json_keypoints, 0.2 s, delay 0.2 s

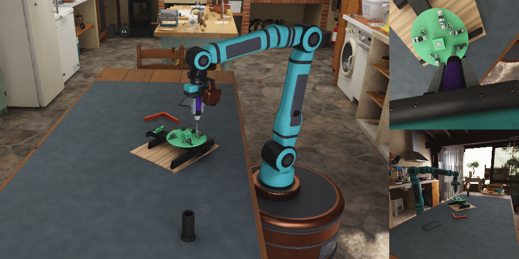R 466 248 211, 0 1 -100, -77 -64 -1, 29. Base. Camera 379 1782 846, 6 -90 -43, -100 -7 1
{"arm": {"points": [465.7, 247.8, 331.1, 485.0, 264.4, 211.3, 447.1, 232.6, 211.0]}, "base": [0.0, 0.0, 0.000]}

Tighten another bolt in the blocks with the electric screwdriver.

{"arm": {"points": [466.1, 247.7, 326.2, 474.1, 254.8, 206.2, 458.5, 241.7, 206.1]}}
